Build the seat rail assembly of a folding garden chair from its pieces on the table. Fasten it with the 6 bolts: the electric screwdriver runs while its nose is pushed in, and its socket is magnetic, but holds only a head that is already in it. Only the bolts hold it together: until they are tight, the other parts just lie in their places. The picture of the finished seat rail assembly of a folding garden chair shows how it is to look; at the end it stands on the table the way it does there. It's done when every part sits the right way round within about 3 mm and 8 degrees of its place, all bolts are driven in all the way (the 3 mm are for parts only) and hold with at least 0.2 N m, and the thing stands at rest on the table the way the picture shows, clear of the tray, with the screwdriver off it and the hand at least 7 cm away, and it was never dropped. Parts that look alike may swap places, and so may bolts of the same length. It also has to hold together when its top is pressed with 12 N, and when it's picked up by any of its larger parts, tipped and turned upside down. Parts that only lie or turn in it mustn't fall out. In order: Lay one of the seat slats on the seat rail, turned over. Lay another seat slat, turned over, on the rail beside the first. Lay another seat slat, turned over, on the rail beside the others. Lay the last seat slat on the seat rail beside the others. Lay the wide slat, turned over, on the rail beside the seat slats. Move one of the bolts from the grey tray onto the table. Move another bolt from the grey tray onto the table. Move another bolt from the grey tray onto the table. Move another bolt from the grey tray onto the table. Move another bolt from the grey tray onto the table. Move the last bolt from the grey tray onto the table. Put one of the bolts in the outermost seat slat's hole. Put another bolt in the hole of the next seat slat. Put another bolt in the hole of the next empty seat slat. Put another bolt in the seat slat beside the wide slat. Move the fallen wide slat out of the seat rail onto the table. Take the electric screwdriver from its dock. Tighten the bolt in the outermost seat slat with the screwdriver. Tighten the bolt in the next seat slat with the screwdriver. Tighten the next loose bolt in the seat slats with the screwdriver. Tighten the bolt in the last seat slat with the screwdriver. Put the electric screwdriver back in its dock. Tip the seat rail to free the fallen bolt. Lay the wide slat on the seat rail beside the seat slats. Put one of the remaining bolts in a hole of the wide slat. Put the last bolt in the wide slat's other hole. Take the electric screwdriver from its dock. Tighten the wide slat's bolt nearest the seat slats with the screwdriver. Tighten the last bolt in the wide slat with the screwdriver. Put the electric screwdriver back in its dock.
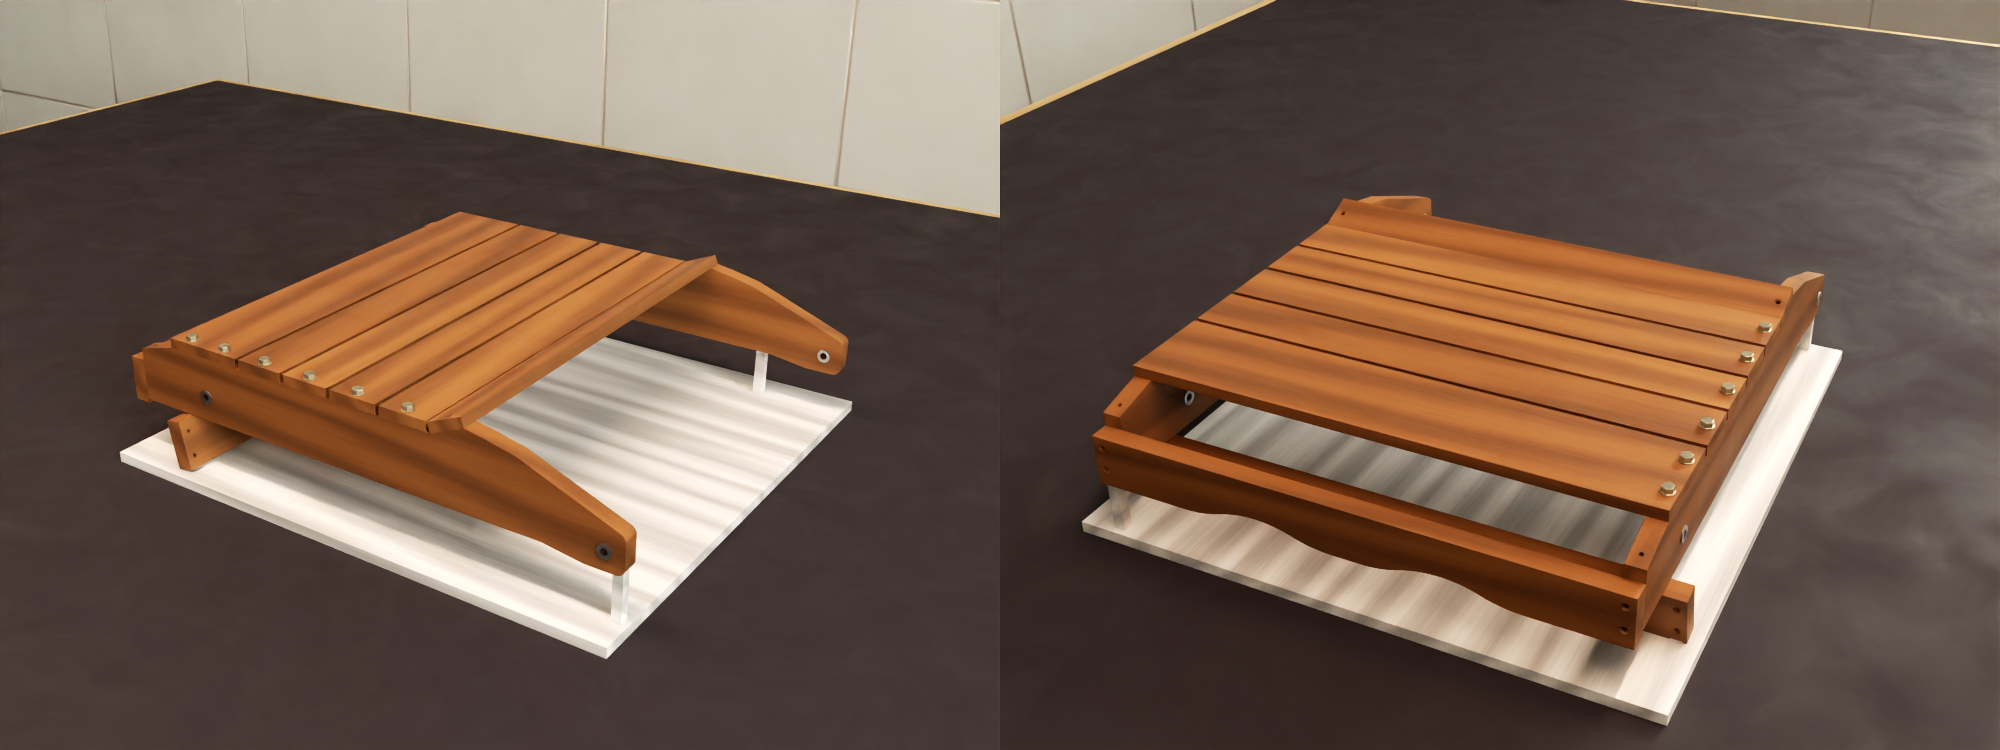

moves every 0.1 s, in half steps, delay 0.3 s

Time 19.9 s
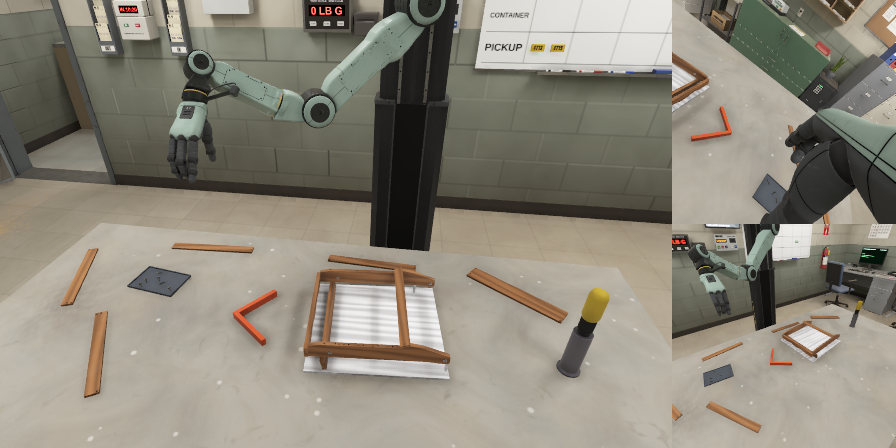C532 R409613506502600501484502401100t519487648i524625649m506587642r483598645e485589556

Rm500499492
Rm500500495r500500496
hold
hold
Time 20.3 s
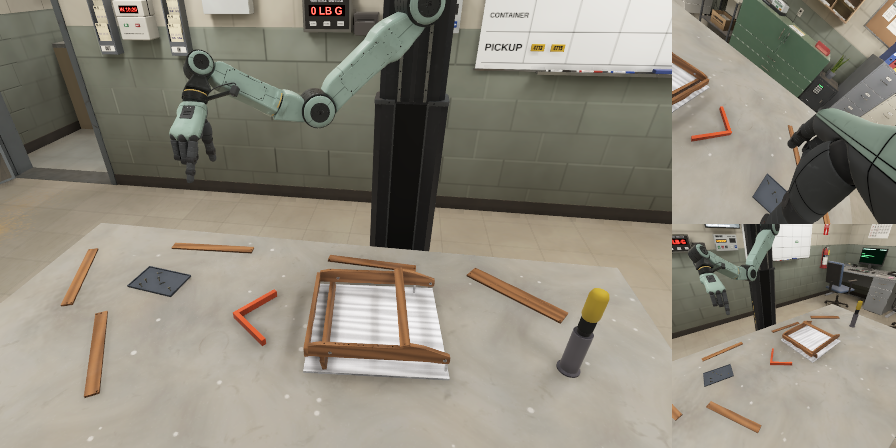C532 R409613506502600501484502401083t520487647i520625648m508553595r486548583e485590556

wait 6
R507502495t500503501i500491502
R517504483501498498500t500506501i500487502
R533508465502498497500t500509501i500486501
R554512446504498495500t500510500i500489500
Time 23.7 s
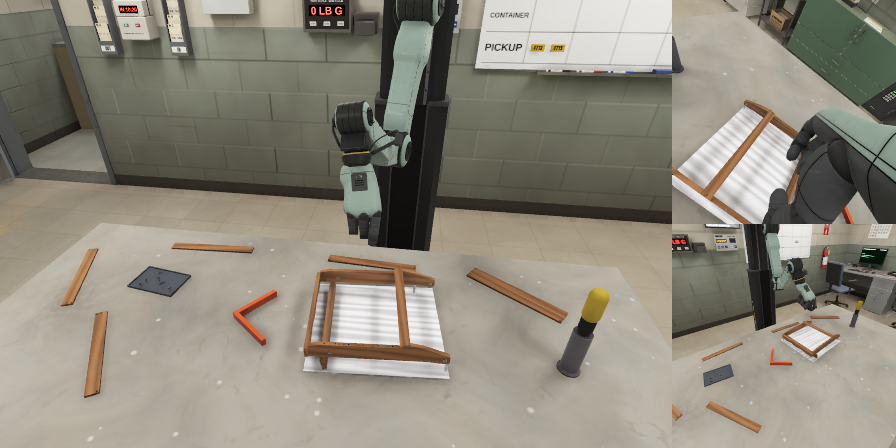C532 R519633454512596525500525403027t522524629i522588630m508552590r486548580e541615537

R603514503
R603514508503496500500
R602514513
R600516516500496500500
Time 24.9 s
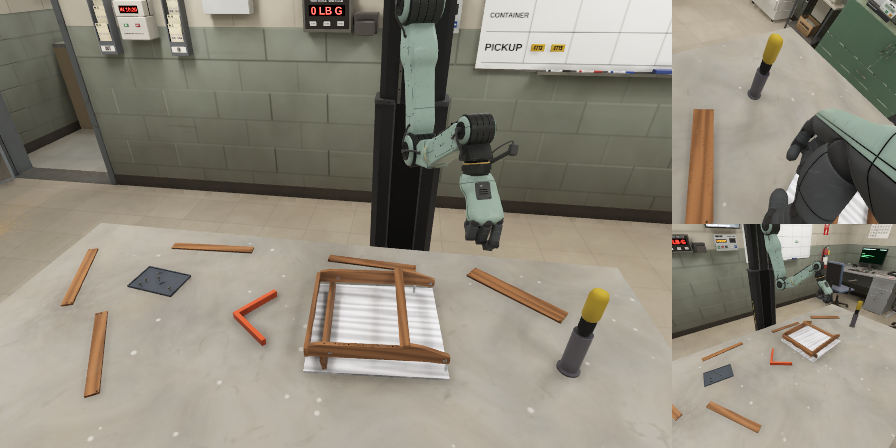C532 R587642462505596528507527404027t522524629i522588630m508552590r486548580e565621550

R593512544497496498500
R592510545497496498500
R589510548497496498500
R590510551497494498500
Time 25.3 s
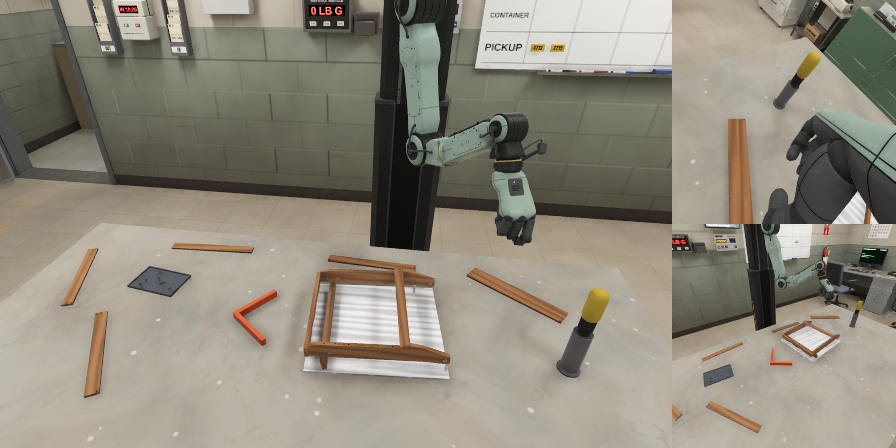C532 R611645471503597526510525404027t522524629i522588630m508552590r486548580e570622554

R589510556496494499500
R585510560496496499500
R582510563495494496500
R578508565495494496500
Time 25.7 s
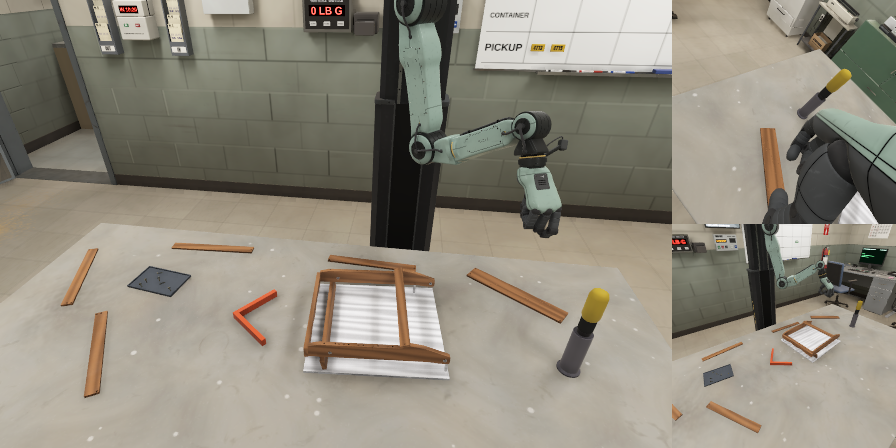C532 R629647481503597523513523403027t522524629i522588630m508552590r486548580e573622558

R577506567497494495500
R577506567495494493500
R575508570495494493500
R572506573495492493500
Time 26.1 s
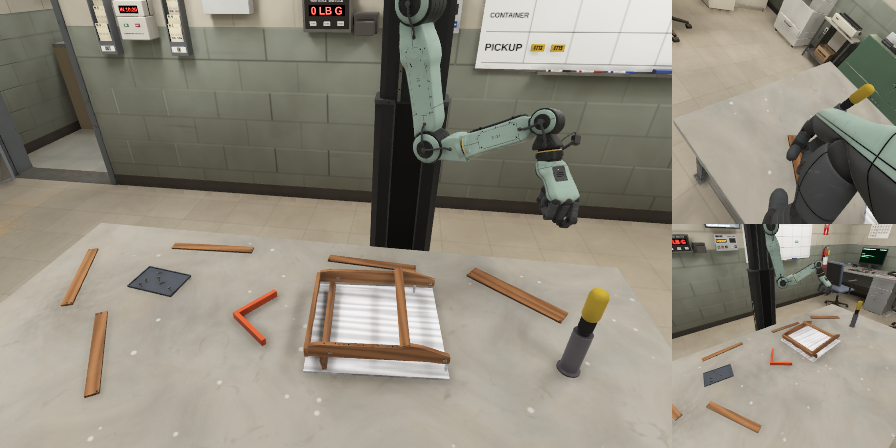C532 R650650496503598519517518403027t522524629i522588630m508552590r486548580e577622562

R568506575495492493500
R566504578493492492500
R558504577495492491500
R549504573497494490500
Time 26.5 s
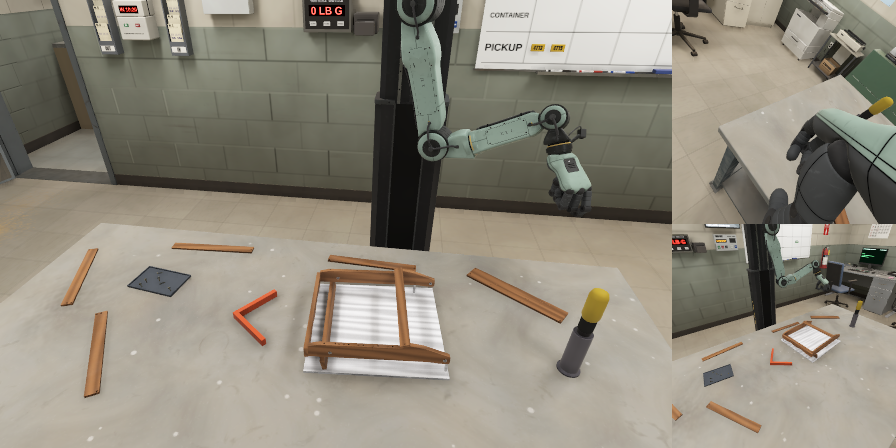C532 R666651512506599514523512403027t522524629i522588630m508552590r486548580e580622566

R539502557498494493500
R526502538499496494500
R514502521501498496500
hold
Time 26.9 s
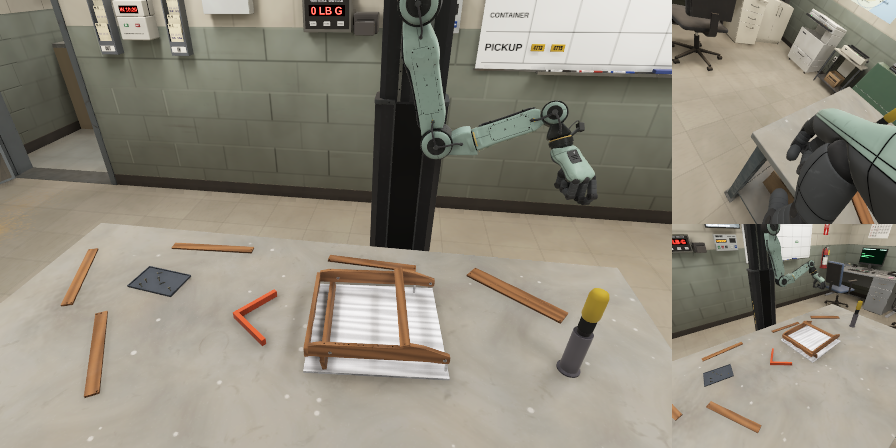C532 R679652528511599510528507404027t522524629i522588630m508552590r486548580e582622570

hold
hold
hold
hold
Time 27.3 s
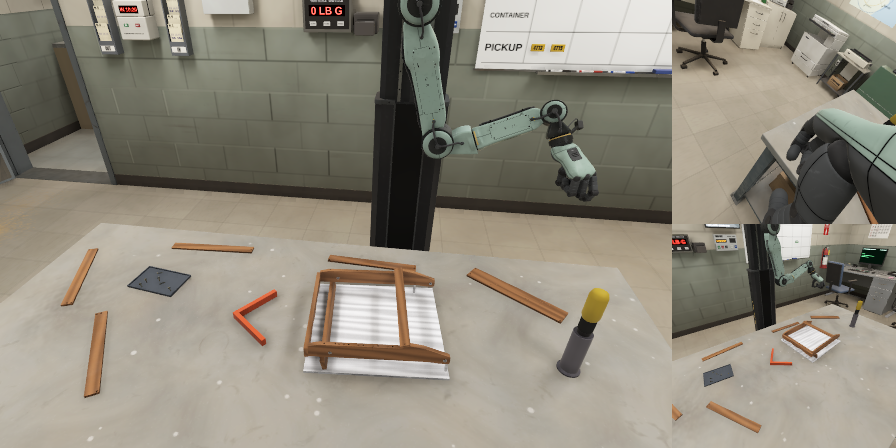C532 R682653532513599510530506405027t522524629i522588630m508552590r486548580e583622572

B500500497
R497500495 B500500493
R494500488500502500500 B500500488
R491498485500504500500 B500500483
R490498484500504500500 B500500478
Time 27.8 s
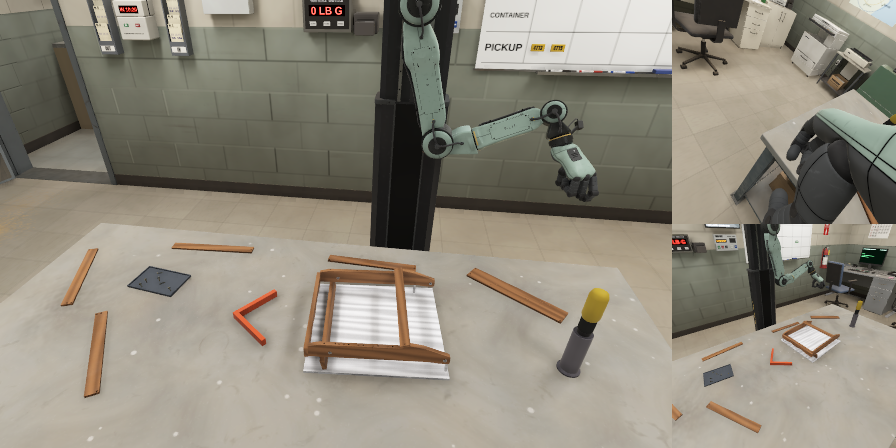C532 R681653531513599510529506405027t522524629i522588630m508552590r486548580e583622571

R488500483500504500500 B500500474
R488502483499504502500 B500500470
R488500486499504502500 B500500466
R490500487500504500500 B500500461
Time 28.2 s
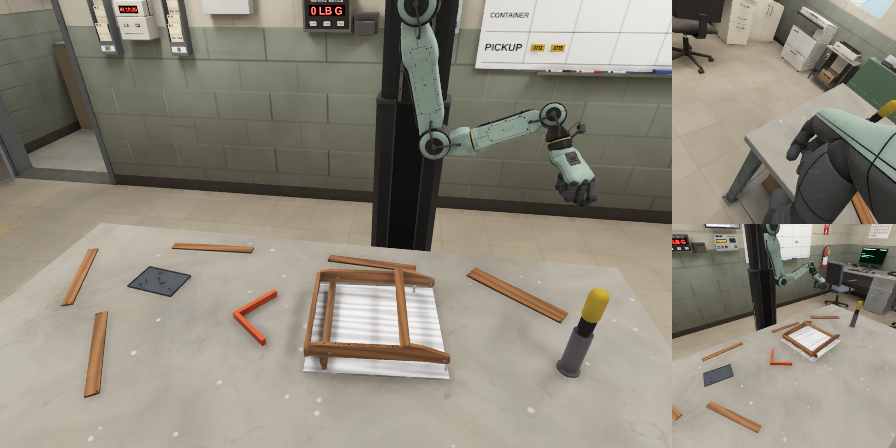C532 R675652521514599509521506403027t522524629i522588630m508552590r486548580e581622570

R488500486500504500500 B500500457
R487500487500504500500 B500500454
R489500488 B500500451
R490500490498502499500 B500500448
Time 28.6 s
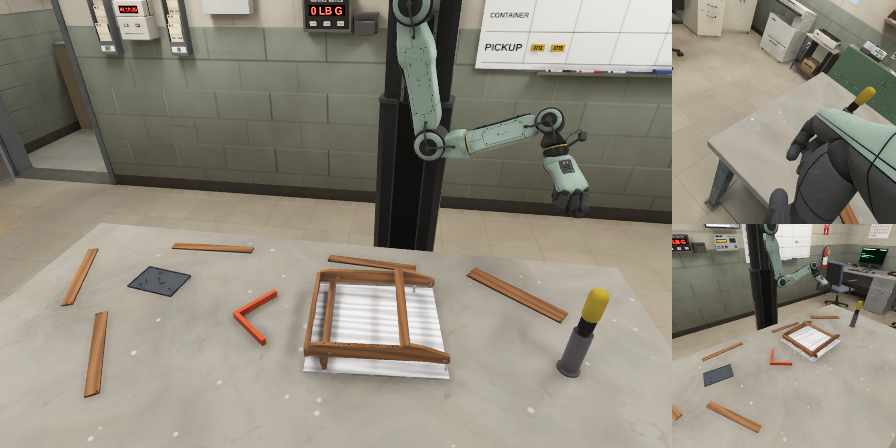C532 R664653506514599507507506400027t522524629i522588630m508552590r486548580e577622568

R489500491498504499500 B500500445
R489500491500504500500 B500500442
R491498493 B500500439
R491498495500502500500 B500500437
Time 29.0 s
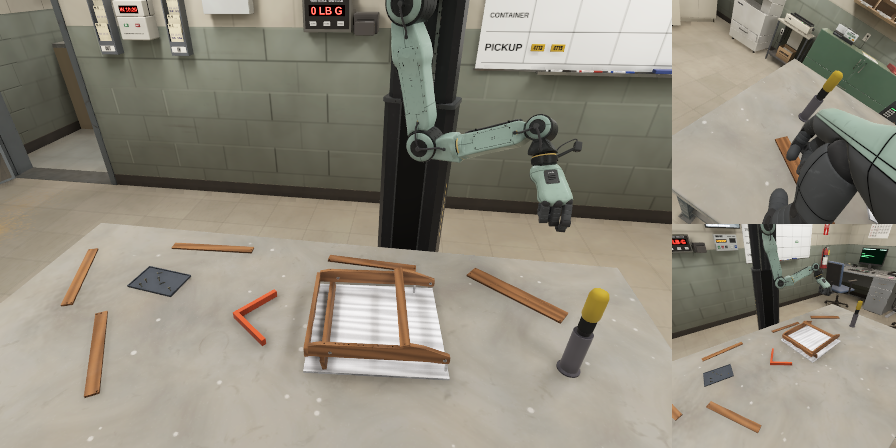C532 R646653489516599504490505401027t522524629i522588630m508552590r486548580e572622566

R491500495 B500500435
R493500497500502500500 B500500434
R493500497 B500500432
R494500498500502500500 B500500432
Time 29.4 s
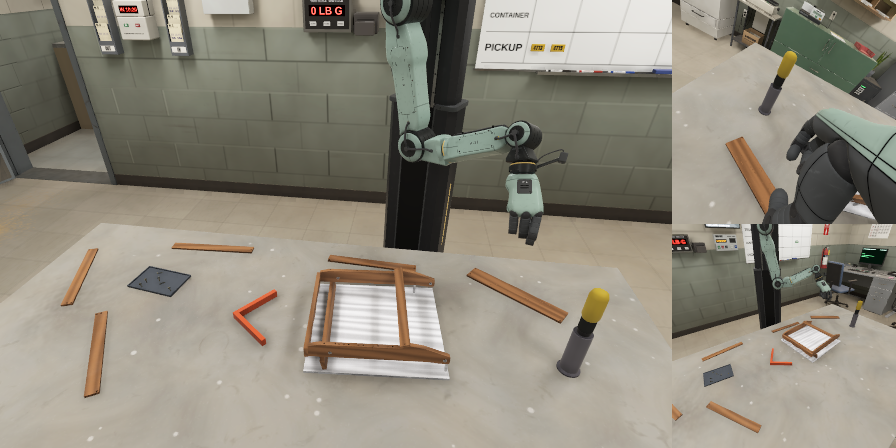C532 R625652476516599501471506404027t522524629i522588630m508552590r486548580e566622565

R496500499 B500500431
R496498499 B500500431
B500500430
R499500502 B500500431
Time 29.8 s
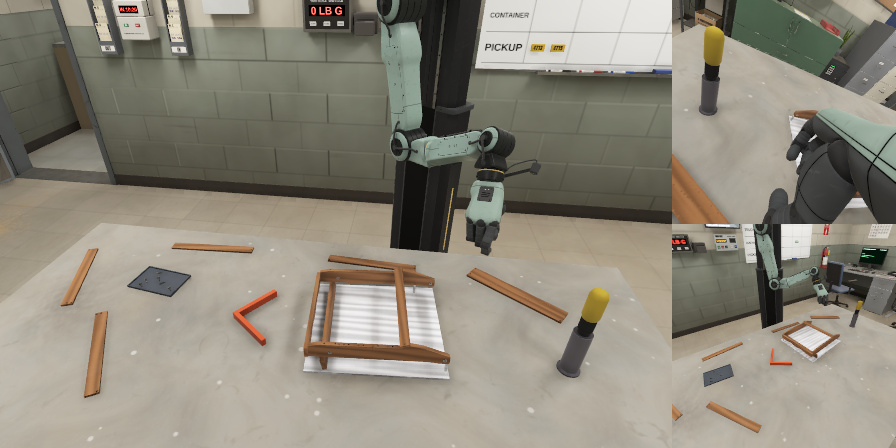C532 R597653465516599498451506413027t522524629i522588630m508552590r486549580e559622565

B500500432
R503500500 B500500432
B500500433
R504500501 B500500435
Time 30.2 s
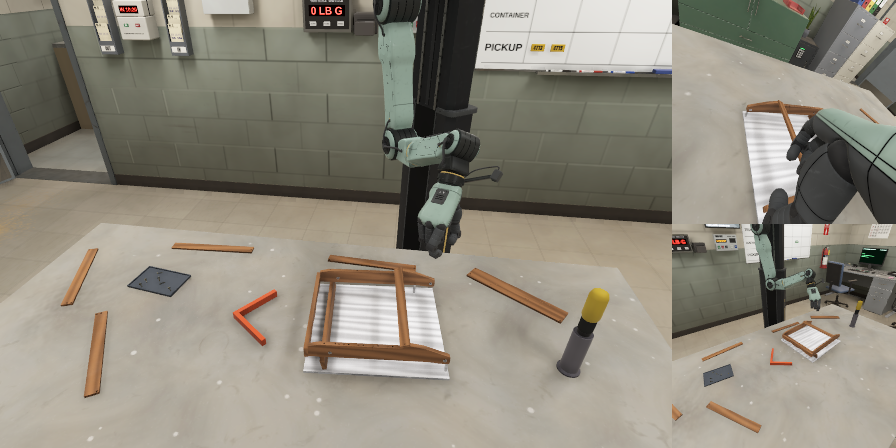C532 R564653461515599494431506428027t522524629i522588630m508552590r486548580e552622567

R506500499 B500500437
R508500499499498502500 B500500440
R510500497 B500500442
R510500497500498500500 B500500445
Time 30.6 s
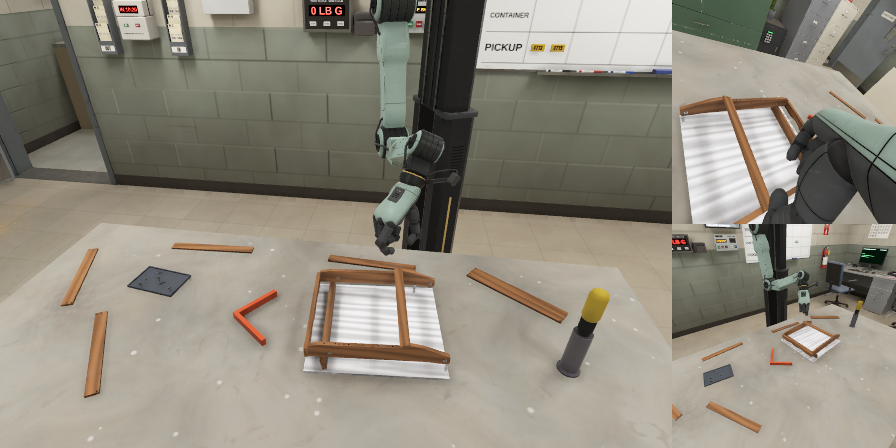C532 R537653464514599491418506443027t522524629i522588630m508552590r486549580e546622569

R510498497 B500500448
R511500496500498500500 B500500451
R512500494500496500500 B500500454
R514500496 B500500458
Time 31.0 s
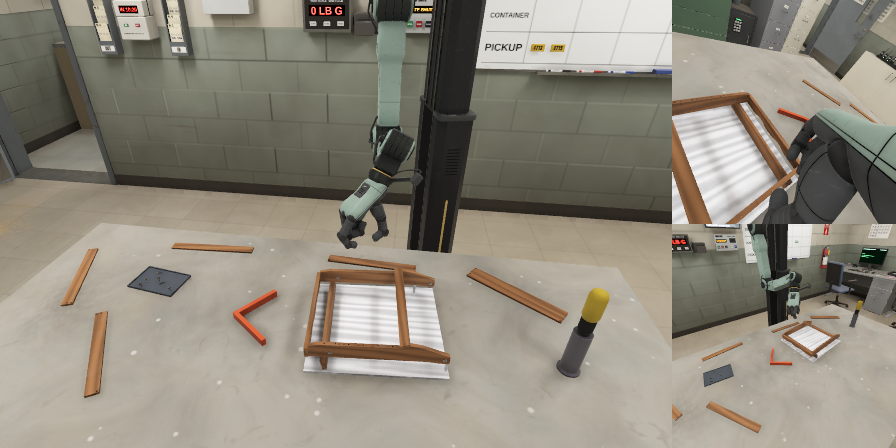C532 R516653470511599489410505457027t522524629i522588630m508552590r486549580e542622573

R515500494500498500500 B500500462
R513500493500496500500 B500500466
R513500493500496500500 B500500471
R516500493500496500500 B500500475
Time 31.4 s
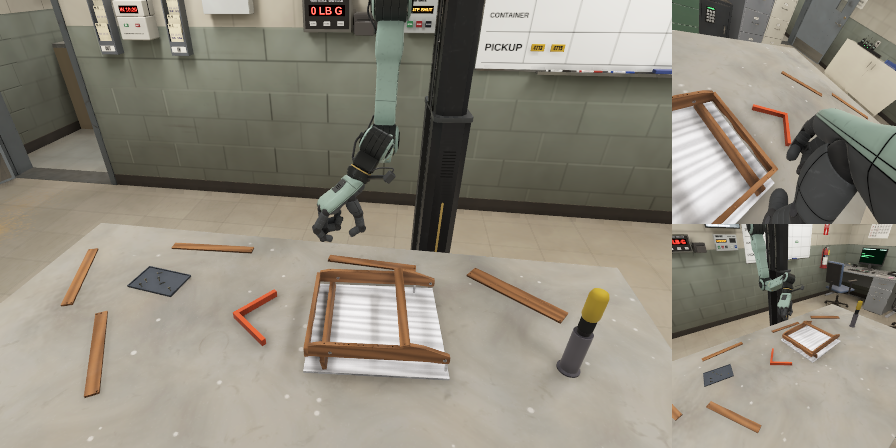C532 R501653476510599487405505468027t522524629i522588630m508552590r486549580e540622576

R517500491500496500500 B500500479
R515500491500496500500 B500500483
R515500491500496500500 B500500488
R517500491500496500500 B500500493
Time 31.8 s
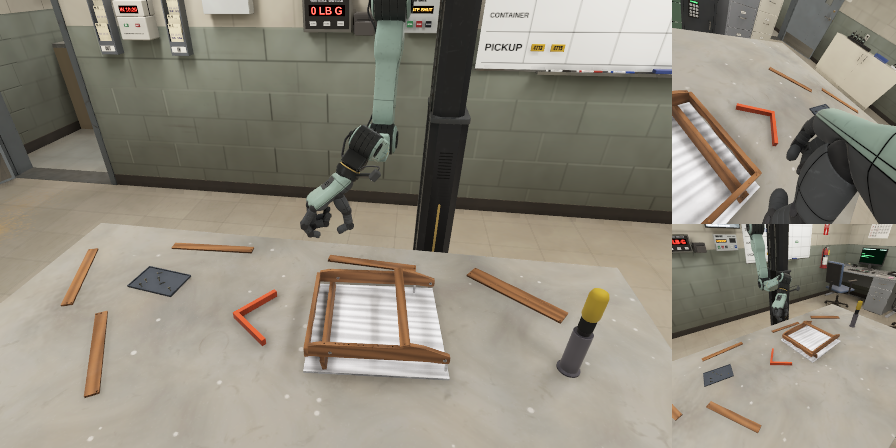C532 R494653480509599487404505474027t522524629i522588630m508552590r486548580e538622577

R519500489500496500500
R516500490500496500500 B505500500
R511500493 B512500501
R502500497 B520500501
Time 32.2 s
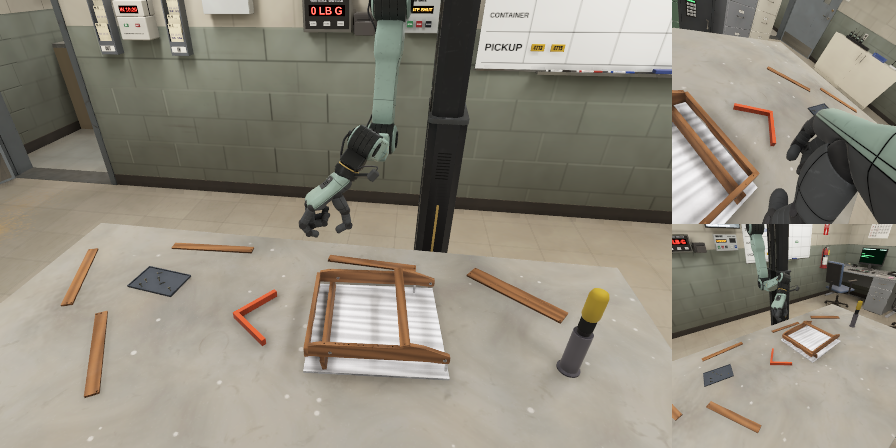C532 R494653480509599487404505474027t522524629i522588630m508552590r486549580e538622578

R497500500 B528500501
B535500500
B541500500
B546500500
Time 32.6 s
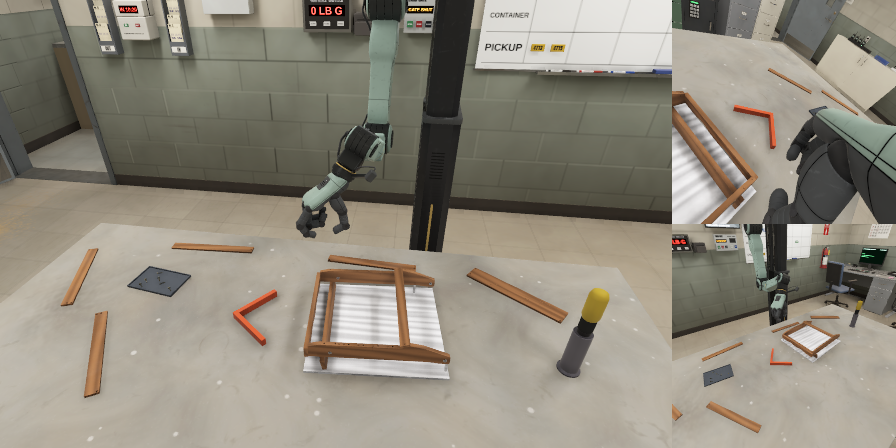C532 R490653480509599487404505472027t522524629i522588630m508552590r486548580e534622578

B551500500
B555500500
B559500500
B561500501
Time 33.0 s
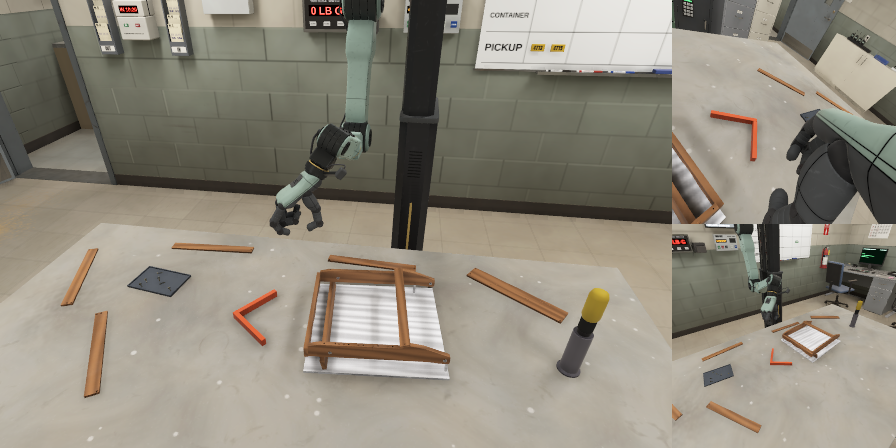C532 R472653484509599487404505472027t522524629i522588630m508552590r486548580e516622581

B561500501
R500500500500498500500 B561500500
B560500500
B558500500
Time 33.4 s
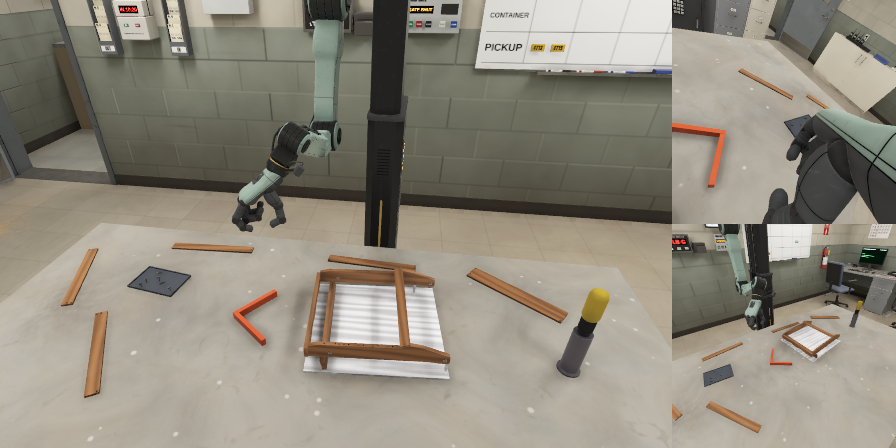C532 R446653489509599487404505472027t522524629i522588630m508552590r486548580e491622586

B554500500
B550500500
R503498500 B545500500
B540500500
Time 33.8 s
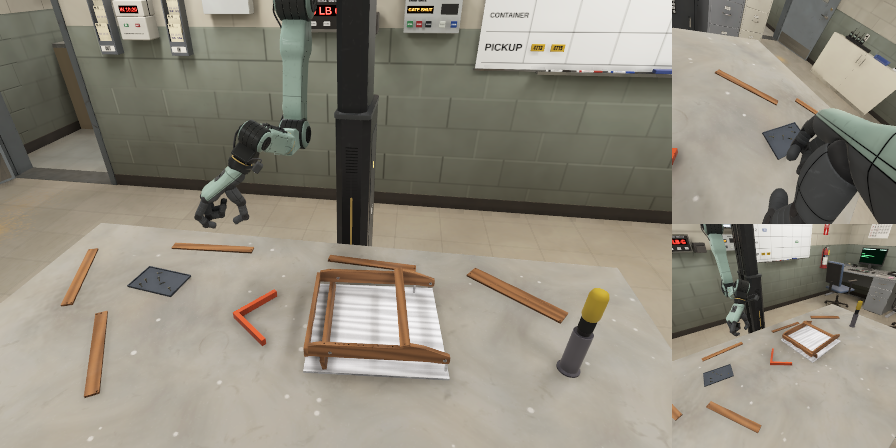C532 R420653494509599487404505472027t522524629i522588630m508552590r486549580e465622591

B533500500
B526500500
B518500500
B510500500
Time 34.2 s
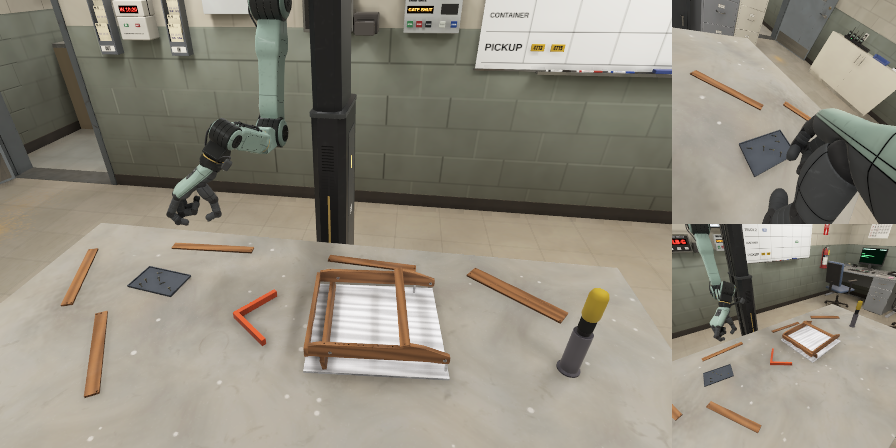C532 R401653498509599487404505471027t522524629i522588630m508552590r486548580e444622595

B503500501
R507500498 B500500505
R512500494500498500500 B500500511
R516500490500496500500 B500500518
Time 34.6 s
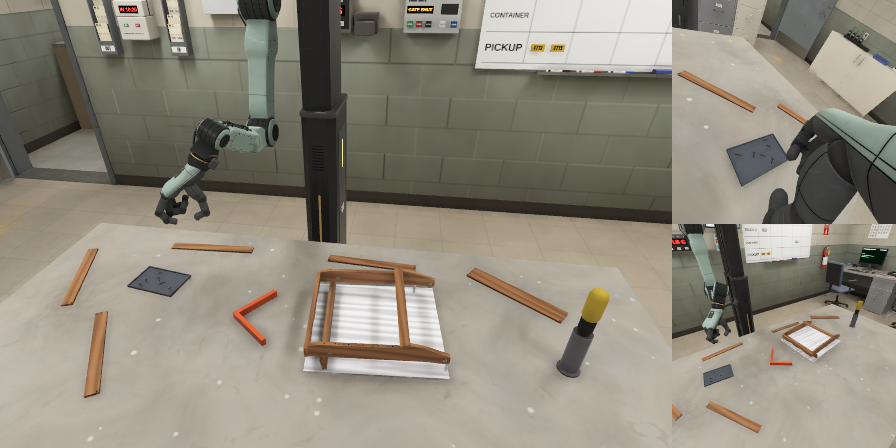C532 R394653499510599487404506471027t522524629i522588630m508552590r486549580e436622597

R520500488500496500500 B500500525
R524500489500494500500 B500500531
R526500490500494500500 B500500537
R523500490500494500500 B499500542
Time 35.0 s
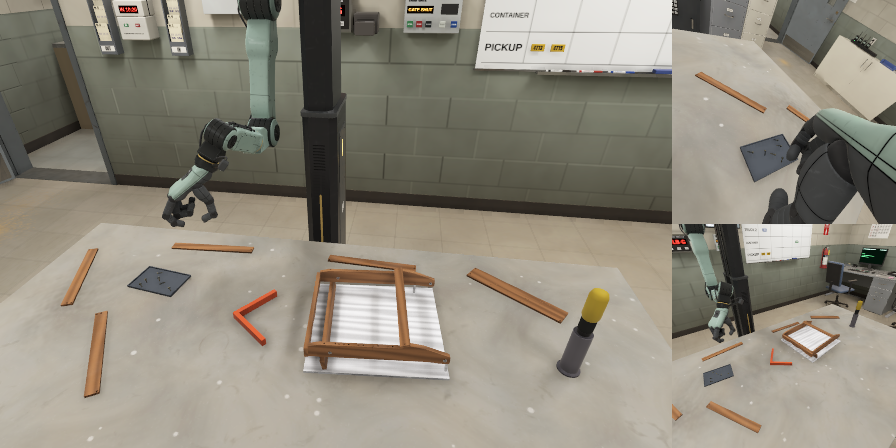C532 R402653495510599488406505466027t522524629i522588630m508552590r486549580e437622596

R522500492 B500500547
R521500493500496500500 B500500552
R519500495500496500500 B500500556
R518500497500496500500 B500500558
